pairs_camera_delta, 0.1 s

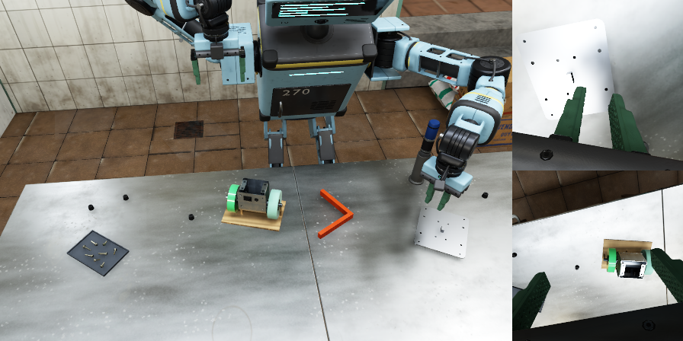R -98 -254 1130, 3 74 68, 100 -7 3, 110. L 488 86 1124, 2 73 68, -67 -50 56, 26. Base. Camera 948, -3 -74 -67

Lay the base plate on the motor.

R: position x=+0 y=+0 z=+0 | L: position x=+19 y=+20 z=+6 rotation rx=-0.7 ry=-6.8 rz=-6.6
